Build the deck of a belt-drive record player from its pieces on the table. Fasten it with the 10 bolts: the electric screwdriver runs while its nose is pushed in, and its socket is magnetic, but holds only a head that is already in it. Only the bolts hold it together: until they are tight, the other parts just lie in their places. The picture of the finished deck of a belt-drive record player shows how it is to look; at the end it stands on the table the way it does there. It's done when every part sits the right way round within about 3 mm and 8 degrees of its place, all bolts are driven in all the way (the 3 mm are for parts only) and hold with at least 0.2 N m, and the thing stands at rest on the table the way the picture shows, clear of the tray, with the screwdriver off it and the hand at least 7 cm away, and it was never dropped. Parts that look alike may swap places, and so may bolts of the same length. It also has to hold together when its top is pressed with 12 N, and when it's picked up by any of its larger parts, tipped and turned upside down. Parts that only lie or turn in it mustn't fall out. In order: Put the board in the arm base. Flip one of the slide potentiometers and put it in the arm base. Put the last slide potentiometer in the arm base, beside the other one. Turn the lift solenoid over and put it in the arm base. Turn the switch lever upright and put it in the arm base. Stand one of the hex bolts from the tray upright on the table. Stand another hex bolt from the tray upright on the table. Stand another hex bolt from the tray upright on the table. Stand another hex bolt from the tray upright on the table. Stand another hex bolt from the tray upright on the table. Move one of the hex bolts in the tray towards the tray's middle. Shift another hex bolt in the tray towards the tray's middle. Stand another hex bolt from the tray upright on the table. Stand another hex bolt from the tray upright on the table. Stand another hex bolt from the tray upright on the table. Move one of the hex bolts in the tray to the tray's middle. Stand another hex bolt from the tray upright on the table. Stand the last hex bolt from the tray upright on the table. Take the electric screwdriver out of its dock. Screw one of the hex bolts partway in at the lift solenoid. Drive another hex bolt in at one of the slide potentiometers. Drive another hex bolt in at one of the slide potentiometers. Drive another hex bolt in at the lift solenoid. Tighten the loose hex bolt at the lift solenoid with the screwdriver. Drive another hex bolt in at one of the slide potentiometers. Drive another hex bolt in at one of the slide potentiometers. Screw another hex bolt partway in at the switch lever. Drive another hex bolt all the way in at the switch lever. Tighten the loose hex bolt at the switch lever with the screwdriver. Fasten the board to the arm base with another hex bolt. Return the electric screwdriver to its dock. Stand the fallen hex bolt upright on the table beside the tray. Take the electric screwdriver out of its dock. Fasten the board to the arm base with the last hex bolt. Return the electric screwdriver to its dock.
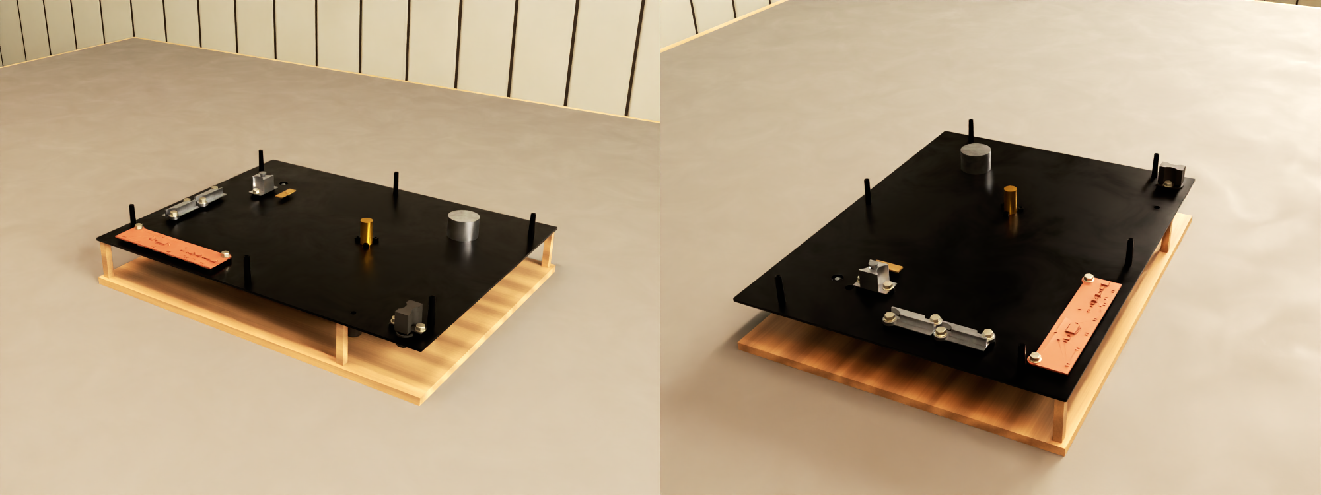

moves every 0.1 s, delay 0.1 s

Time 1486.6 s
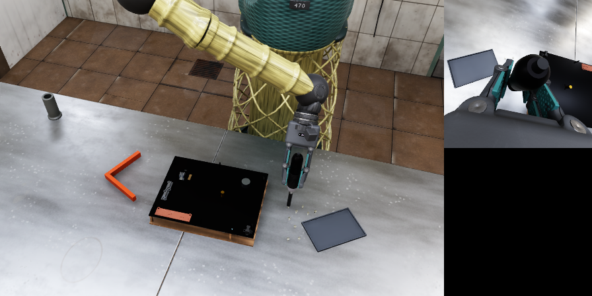C546 R549712428482576438404500529029e459602472

hold
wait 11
R501500500
R501500500500502500500
R501501500500505500500
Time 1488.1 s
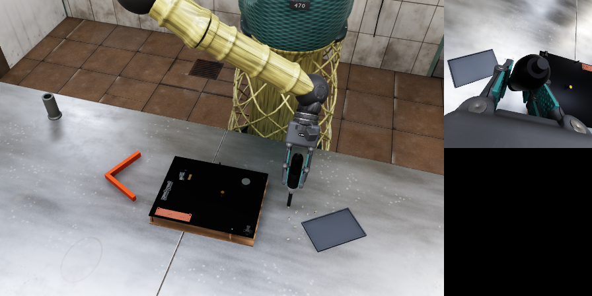C546 R549712428482577438404500529029e460602472

R500501500500507499500
R500501500500508499500
R500501501500508499500
R500500501499509500500
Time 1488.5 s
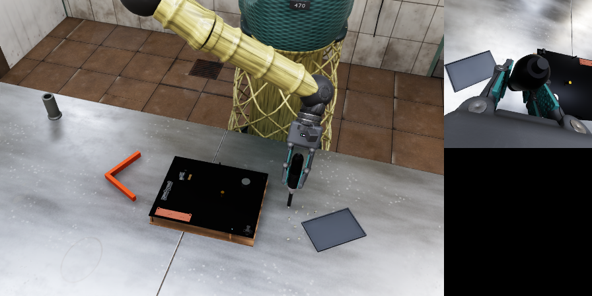C546 R549712428476577440407500537029e462603470

R500500501500509500500
R500500500500510500500
R500500500500510500500
R500500500500509500500
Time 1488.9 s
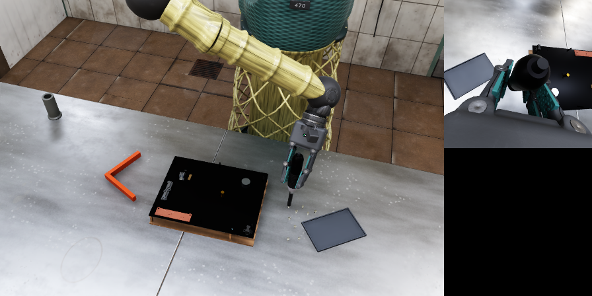C546 R549712428468577444413501550029e466604469

R500500500500509500500
R500500500500509500500e505508497
R500500500499509500500
R500500500499509500500
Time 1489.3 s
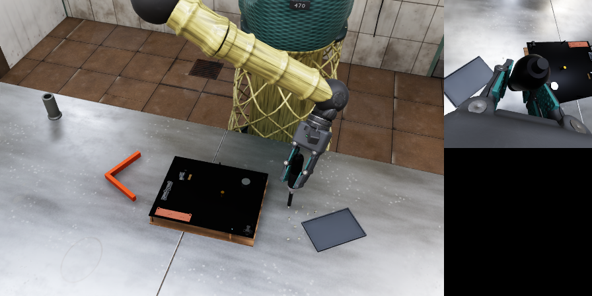C546 R549712428461577449421500561029e469606467

R500500500500509500500
R500501500500508500500
R500501501500506500500
R500501500500505500500
